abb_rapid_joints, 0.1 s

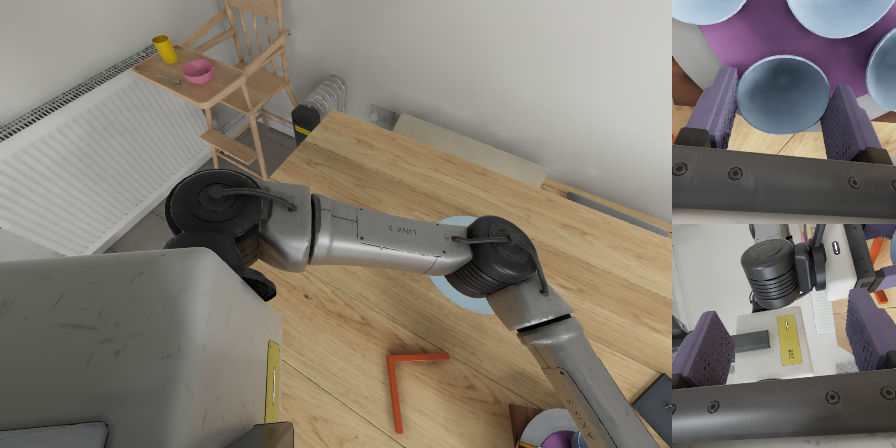R joints 49 38 -26 73 135 -95 17, 561 -259 260, -23 97 -8, 6 -6 -100, 88. L joints 75 -1 -86 80 -110 89 -117, 503 -121 97, 8 -2 -100, -30 -95 0, 66. Torso joints 504. Base. Camera 165 66 636, 4 49 -87, 100 -8 0
T_ROB_R: MoveAbsJ [49.3,38.3,-26.4,73.2,135.0,-95.3,16.6], vmax, fine, tool0;
T_ROB_R: g_MoveTo 88.3;
T_ROB_L: MoveAbsJ [75.5,-0.9,-86.0,79.9,-109.6,89.1,-117.3], vmax, fine, tool0;
T_ROB_L: g_MoveTo 66.2;
Set_torso [503.5];
Set_base [0.0,0.0,0.0];

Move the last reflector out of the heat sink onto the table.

T_ROB_R: MoveAbsJ [49.4,38.3,-26.4,73.0,134.9,-95.3,16.5], vmax, fine, tool0;
T_ROB_L: MoveAbsJ [77.3,-4.7,-84.5,71.2,-106.4,90.7,-121.5], vmax, fine, tool0;
T_ROB_L: g_MoveTo 56.5;
